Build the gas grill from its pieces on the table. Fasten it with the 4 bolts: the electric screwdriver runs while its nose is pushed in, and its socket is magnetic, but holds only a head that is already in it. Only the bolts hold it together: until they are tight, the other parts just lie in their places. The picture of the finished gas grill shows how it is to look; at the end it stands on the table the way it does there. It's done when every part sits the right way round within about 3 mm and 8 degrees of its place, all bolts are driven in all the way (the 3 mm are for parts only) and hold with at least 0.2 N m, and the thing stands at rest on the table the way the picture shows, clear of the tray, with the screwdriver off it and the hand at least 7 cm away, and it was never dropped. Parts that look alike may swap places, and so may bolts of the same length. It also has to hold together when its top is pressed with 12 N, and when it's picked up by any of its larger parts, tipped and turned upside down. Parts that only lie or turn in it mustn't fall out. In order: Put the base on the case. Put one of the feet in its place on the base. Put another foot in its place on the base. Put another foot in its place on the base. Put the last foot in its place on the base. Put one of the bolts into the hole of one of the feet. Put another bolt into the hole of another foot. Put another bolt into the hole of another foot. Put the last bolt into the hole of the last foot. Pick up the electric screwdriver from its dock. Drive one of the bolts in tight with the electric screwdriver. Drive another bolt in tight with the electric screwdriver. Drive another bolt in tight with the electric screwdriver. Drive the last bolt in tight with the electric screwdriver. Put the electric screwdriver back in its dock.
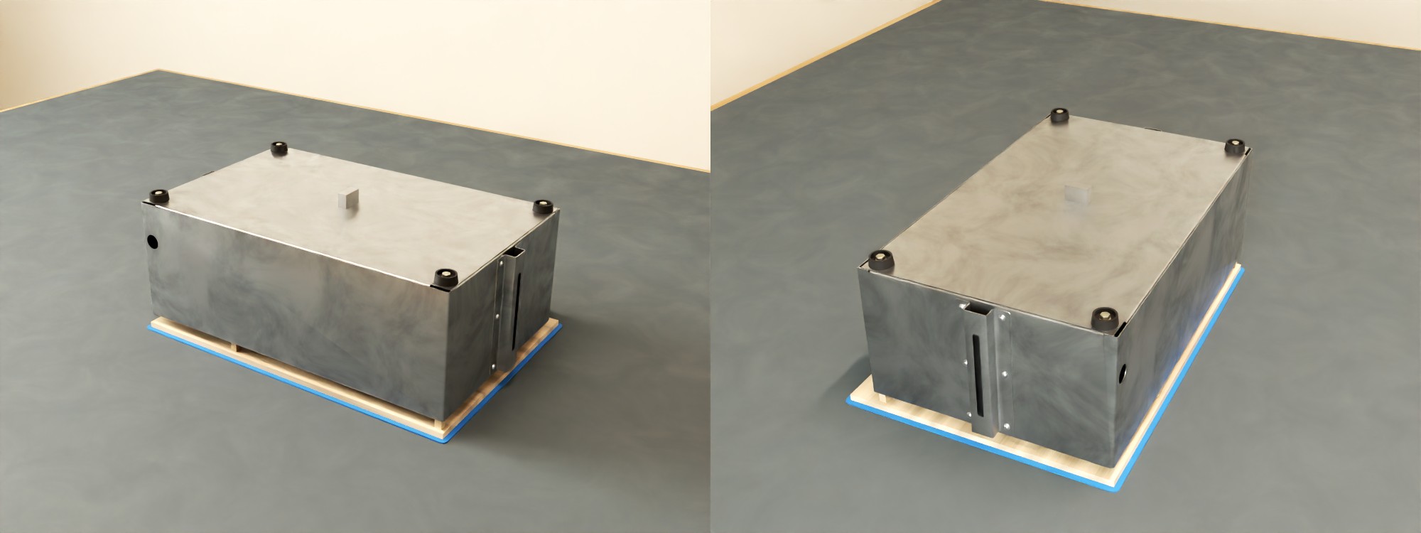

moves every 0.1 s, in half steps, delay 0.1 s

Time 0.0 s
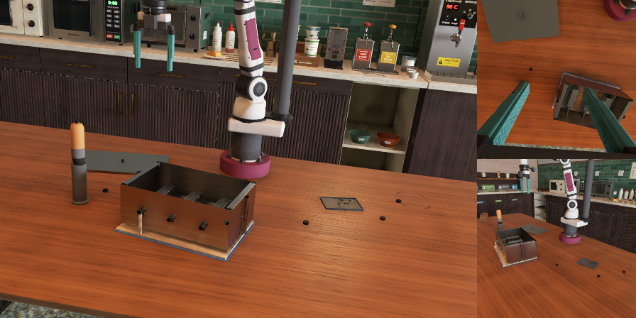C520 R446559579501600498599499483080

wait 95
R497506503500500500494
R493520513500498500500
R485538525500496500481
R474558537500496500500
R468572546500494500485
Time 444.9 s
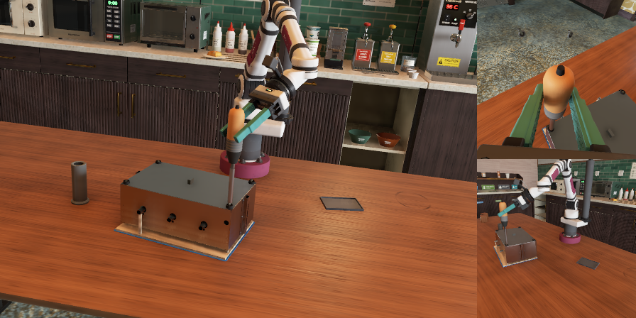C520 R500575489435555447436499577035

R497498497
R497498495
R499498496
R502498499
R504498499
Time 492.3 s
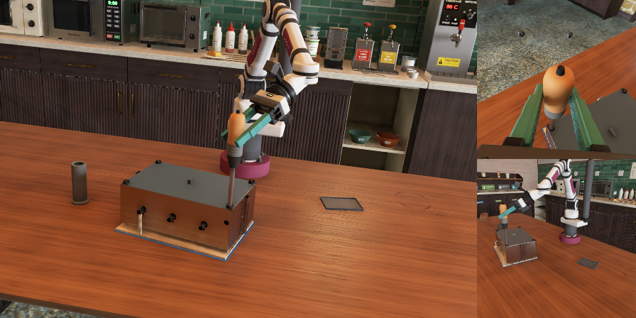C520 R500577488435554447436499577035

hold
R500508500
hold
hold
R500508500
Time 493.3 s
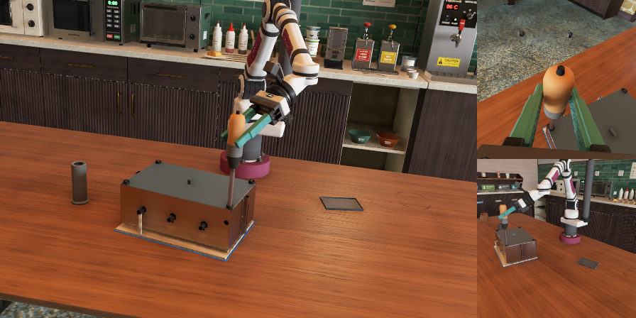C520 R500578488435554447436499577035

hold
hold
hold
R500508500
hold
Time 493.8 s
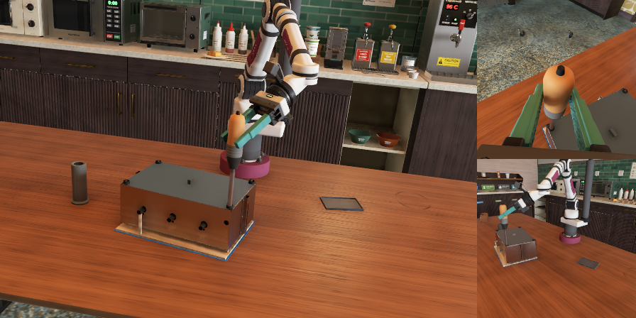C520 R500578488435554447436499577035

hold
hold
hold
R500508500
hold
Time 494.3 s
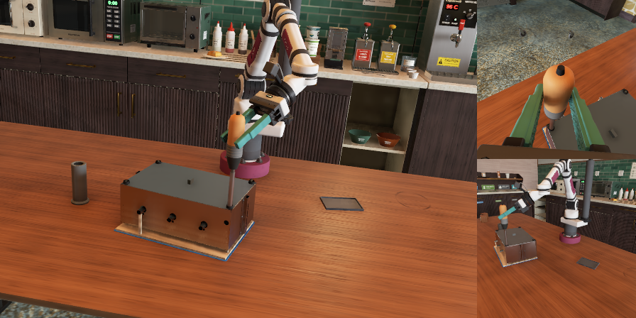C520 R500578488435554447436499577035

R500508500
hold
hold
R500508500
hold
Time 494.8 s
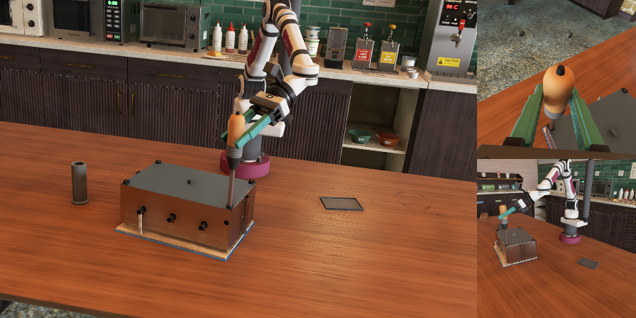C520 R500578488435554447436499577035

hold
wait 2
R500500500
R500490500
R500474500
R501458504500502500500
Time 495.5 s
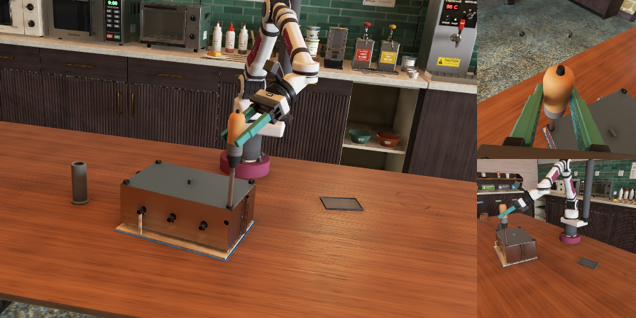C520 R500577488435555447436499577035

R512462536500516500500
R523480574498534500500
R527490596500544502500
R530494600500548502500
R532498601500548500500
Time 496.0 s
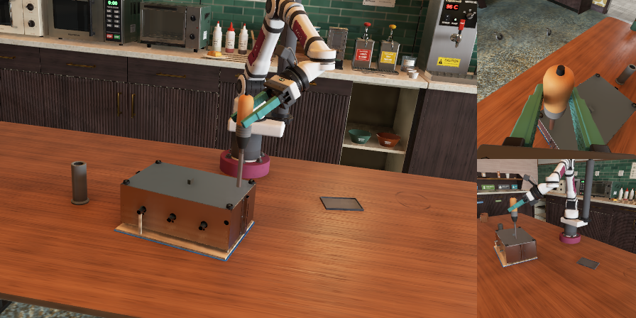C520 R505570504424555464456499590035

R531500597502544500500
R523508574502532500500
R513518545500516502500
R505516520500506502500
hold
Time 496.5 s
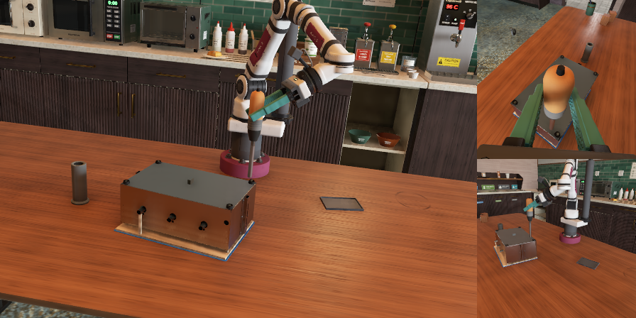C520 R511572524417554485482499598035

hold
hold
hold
hold
hold
hold
hold
hold
hold
hold
R502500500
hold
hold
R500498500
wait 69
R504500507
R509504515
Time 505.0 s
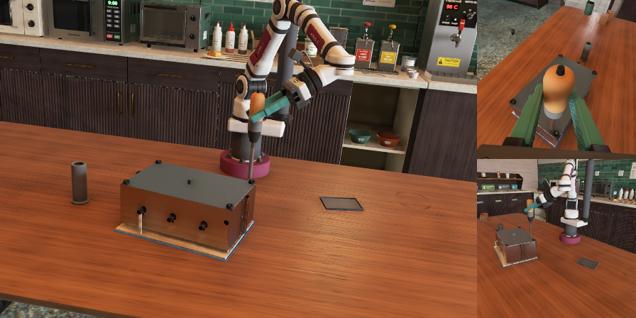C520 R511573524417554486483499598035

R510504517
R508506517
R504508509
R501508502
R502506500
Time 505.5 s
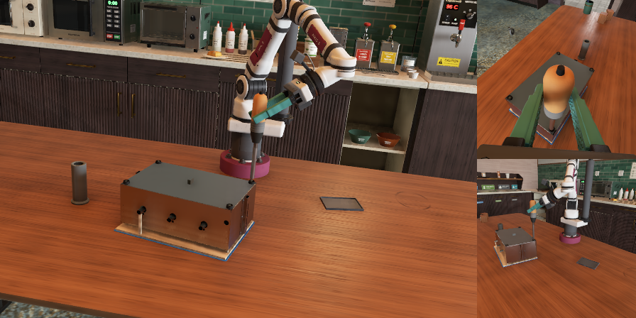C520 R513574527417554486482499598035

R502504500
R500504500
R500504500
hold
R500502502
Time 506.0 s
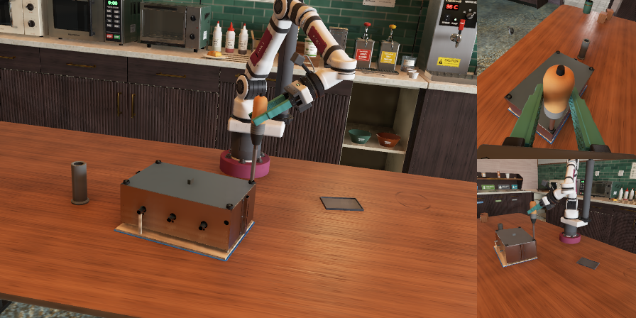C520 R513575528417554486483499598035

R499504504
R499504506
hold
R498502500
R497502497
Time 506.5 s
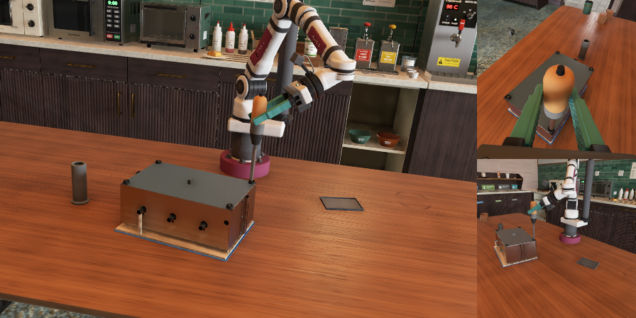C520 R513575528417554485482500598035

R497504497
R497504495
R500502494
hold
R502502499
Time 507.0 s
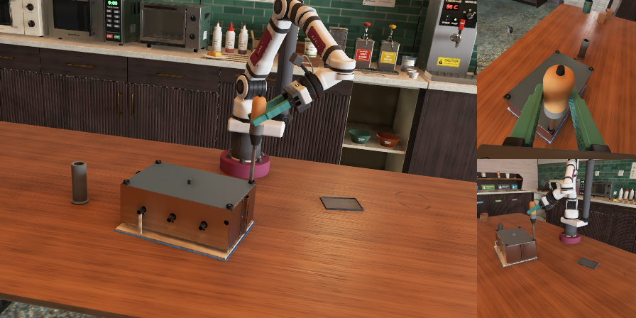C520 R512576527417554487483498598035

R504502501
R504502501
R504502499
hold
hold
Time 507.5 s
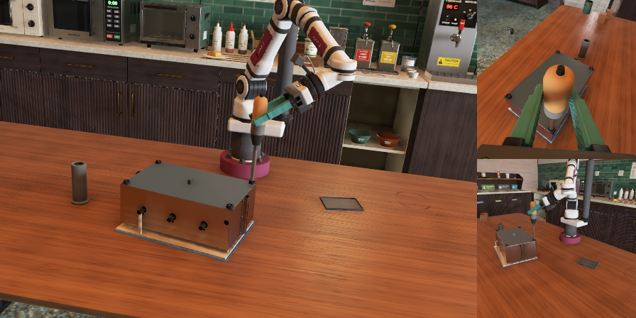C520 R513576528417554486483499598035

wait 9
R500504500
R500506500
R500506498
R500506498
R500506500
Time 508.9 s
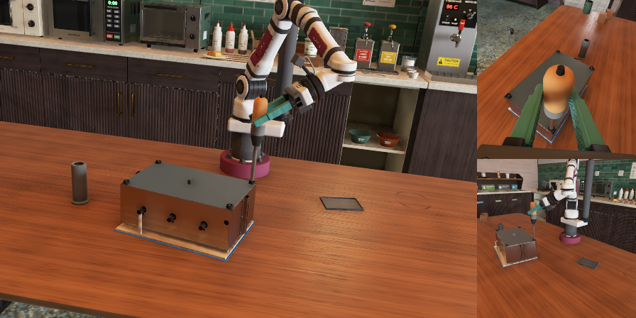C520 R513576527417554486483499598035

hold
hold
R500506500
hold
hold
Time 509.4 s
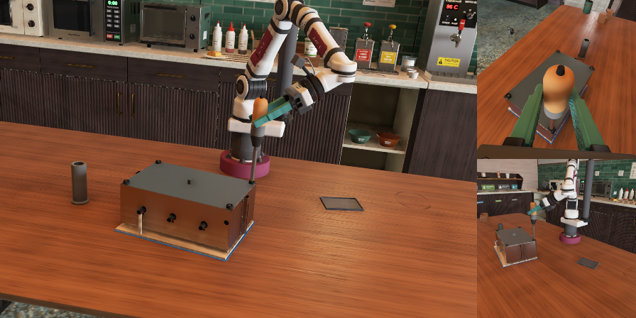C520 R513577527417554486483499598035

hold
R500506500
hold
hold
hold
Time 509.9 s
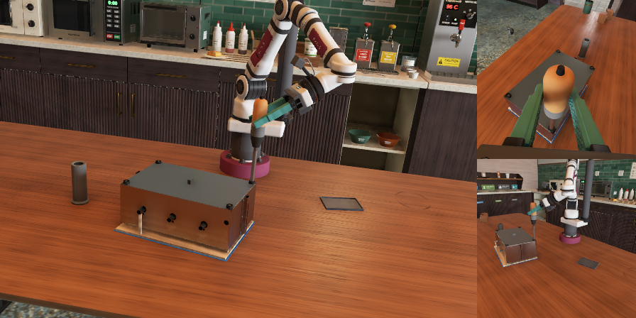C520 R513577527417554486482499598035

R500506500
hold
hold
R500506500
hold
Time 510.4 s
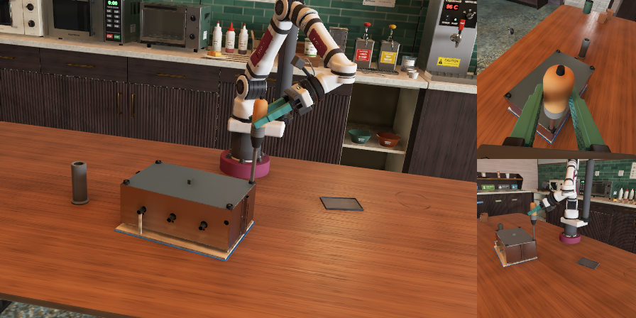C520 R513577527417554486482499598035

hold
R500506500
hold
hold
R500506500
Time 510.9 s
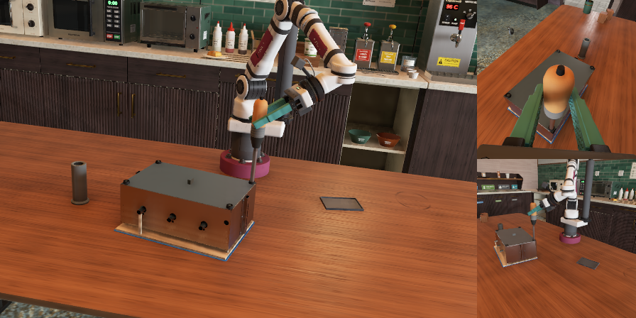C520 R513577527417554486482499598035

hold
hold
R500506500
hold
hold
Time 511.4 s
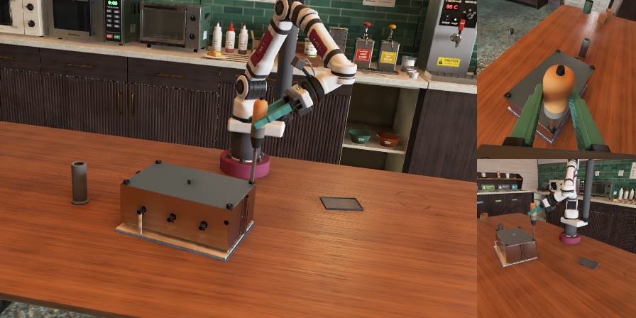C520 R513577527417554486482499598035

hold
hold
R500506500
hold
hold
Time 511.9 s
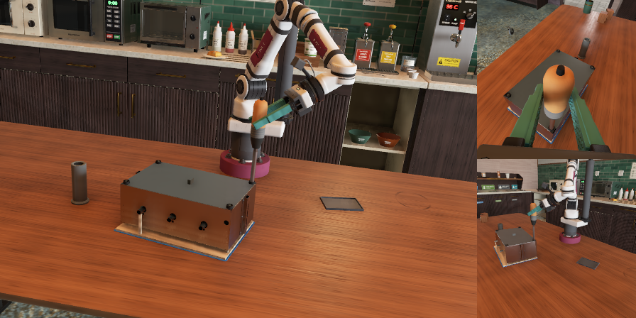C520 R513578527417554486482499598035

hold
R500506500
hold
hold
hold
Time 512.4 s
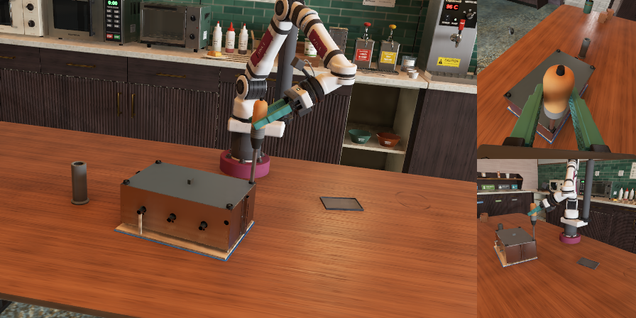C520 R513578527417554486482499598035

hold
R500506500
hold
hold
hold
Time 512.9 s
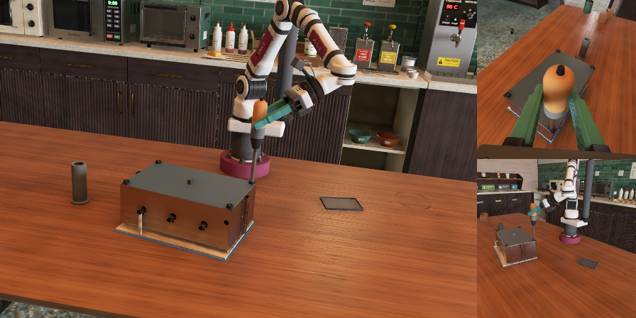C520 R513578527417554486482499598035

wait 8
R498500500
R498488500
R496472499
R492458500
R464464505500502500500
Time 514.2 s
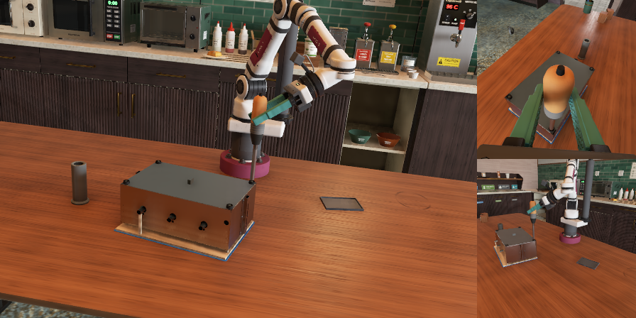C520 R512574527417555486483499598035

R427482510500504500500
R406494513500506500500
R400498514
R395500515501504502500
R395500517501506502500
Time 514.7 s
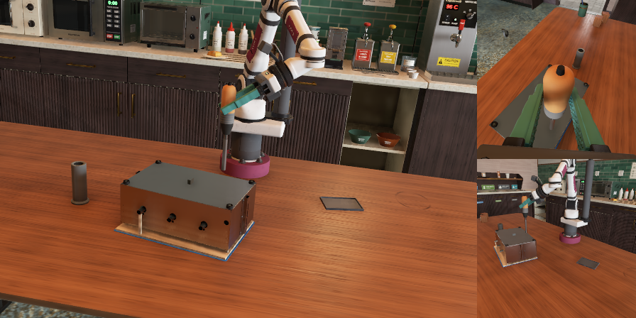C520 R491571530417555489486499599035

R395500517500506500500
R397500515500504500500
R399500518500504500500
R398498520500506502500
R396498519
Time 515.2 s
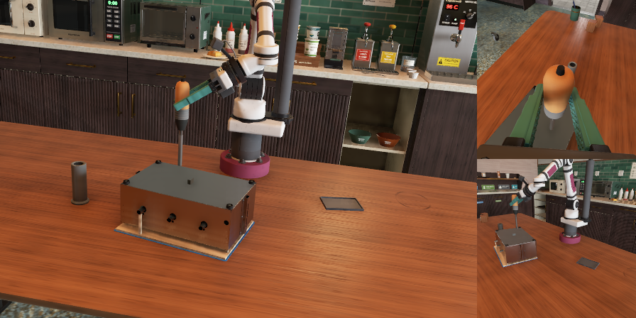C520 R462571535417555493491499600035

R395500517500504500500
R395500515500504500500
R397502517500504502500
R396500519500504502500
R396500521500506500500
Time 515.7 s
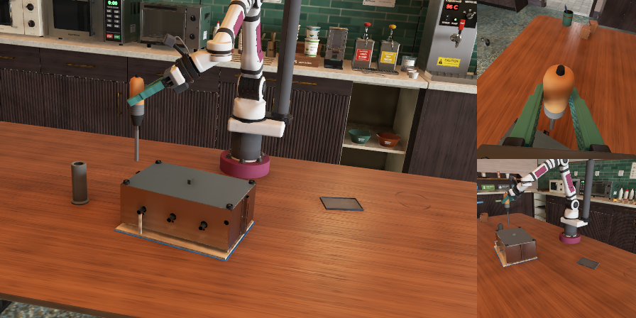C520 R434572539417555496495499600035

R396498519
R397498517501504502500
R397500517501504502500
R399502518500504502500
R422522513
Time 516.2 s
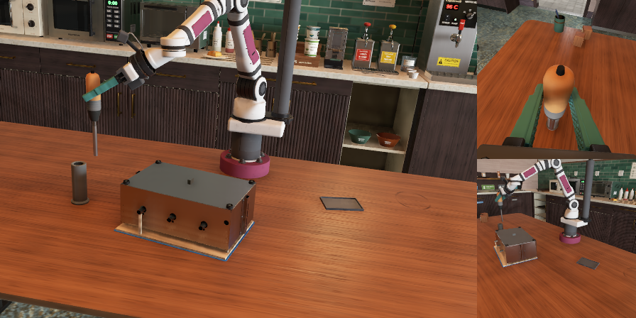C520 R406572544417556501500498600035

R459548506500502502500
R485570502
R494582500
R498588500
R502588499
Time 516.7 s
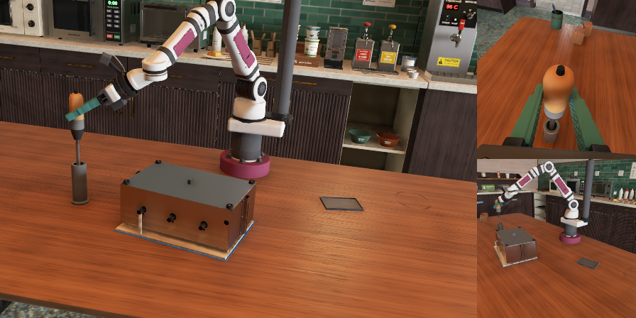C520 R397588546416554502501499600035

R504576499
R502554500
R502536500
R502524500
R502512500
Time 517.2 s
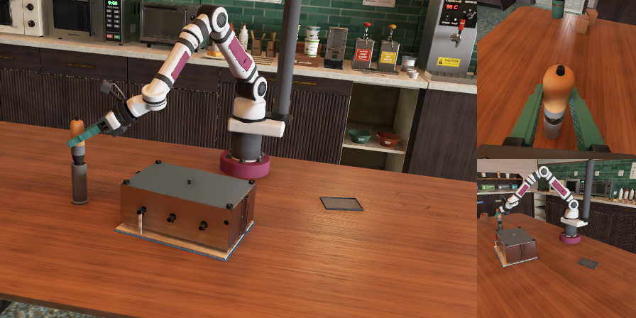C520 R397604545416554501501499600035

R500506500500500500517
hold
hold
hold
hold
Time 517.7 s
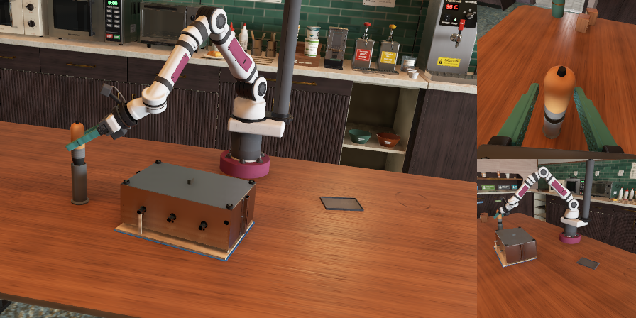C520 R397605545416554502501499600052

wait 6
R506496500500500500505
R518488501
R533478500500500500504
R544468497
R547458495
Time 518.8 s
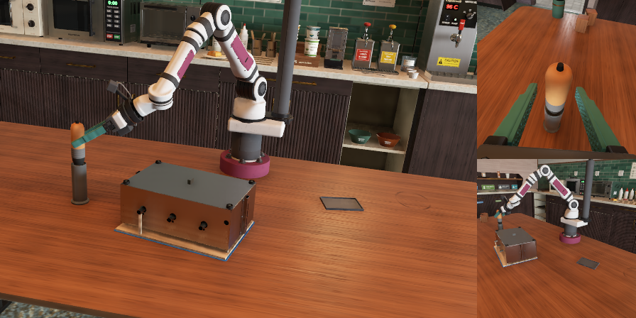C520 R402602545416554501501499600057

R542446498
R532446502
R522456502
R515472500
hold
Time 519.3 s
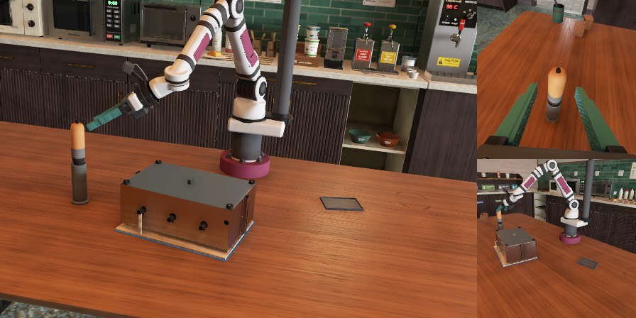C520 R411590545416555501501499600056

hold
R500500500
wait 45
R503496513500502500500
R509492531500504500500
R517488556500508500500
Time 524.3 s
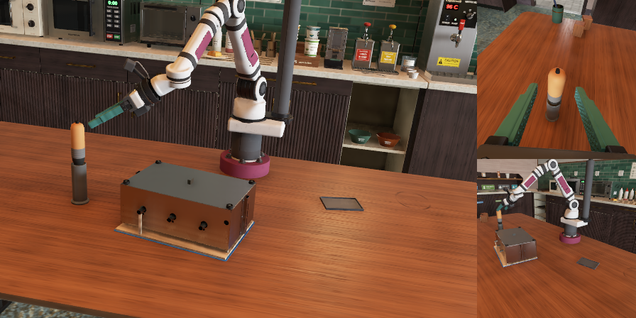C520 R412589546416555502501499600056

R523484580500512500500
R526480593500514500500
R528478594500514498500
R524482578500514498500
R514488557502512500500
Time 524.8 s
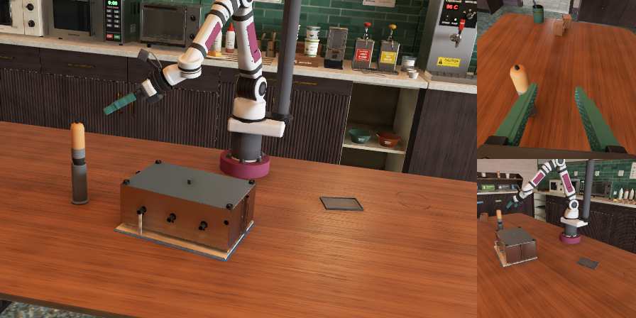C520 R418584567417555509510500599056

R508492535
hold
R501500504500502498500
R500500500
hold
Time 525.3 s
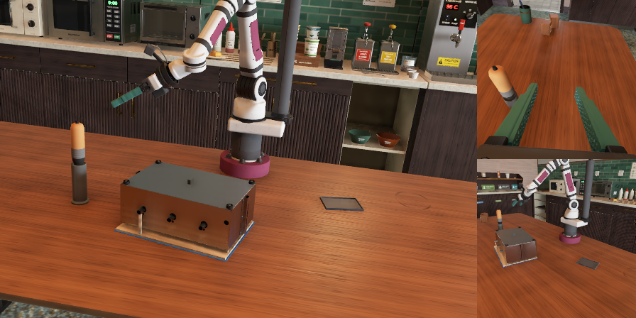C520 R420582575417555513515499599056

hold
hold
hold
hold
hold
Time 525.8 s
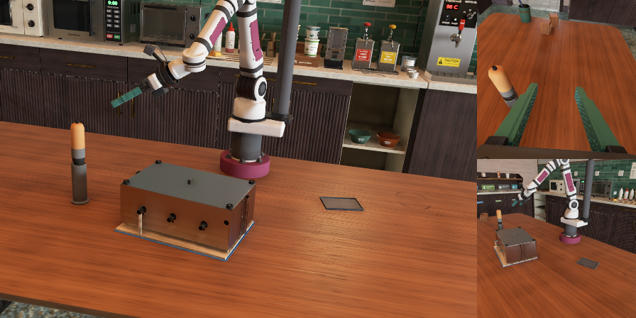C520 R420582575418555514515499599056

hold
hold
hold
hold
hold
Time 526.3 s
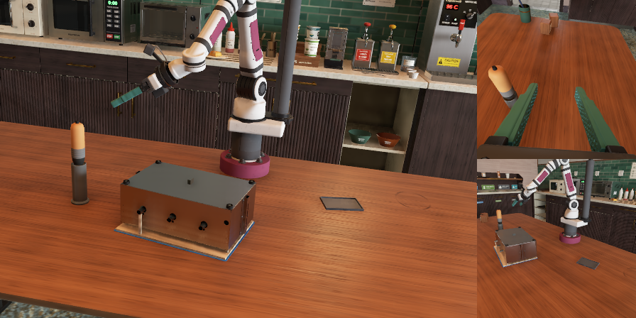C520 R420582575418555514515499599056

done
